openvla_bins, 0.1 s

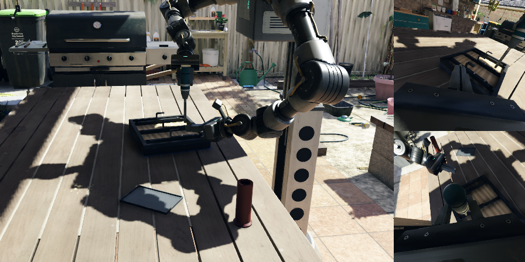R -45 -188 1456, 1 87 -50, -100 0 -3, 36. L -23 -10 1290, -83 1 55, 53 -29 80, 2. Base. Camera 543, 2 -94 -34

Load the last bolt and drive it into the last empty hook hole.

128 130 129 128 128 128 61 128 128 128 128 128 128 9 128 128 128
